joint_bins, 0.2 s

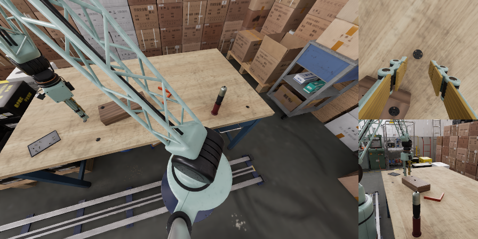R joints -4 39 105 3 36 -73, 789 62 61, 1 3 -100, 97 -26 0, 52. Torso joints 9. Base. Camera 17 148 668, 29 -49 -82, -86 -51 0

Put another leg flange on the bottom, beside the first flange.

127 130 130 128 124 139 48 128 128 128 128
